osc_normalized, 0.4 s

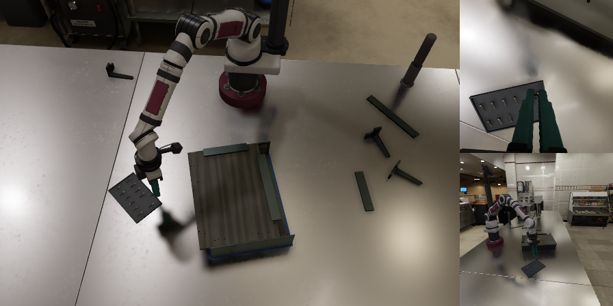R 459 -225 58, 10 -2 -99, 86 51 8, 6. Camera 981 36 1108, -54 -5 -84, -8 100 0

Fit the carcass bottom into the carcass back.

[0.054, 0.215, 0.067, 0.320, 0.039, -0.296, 0.99]
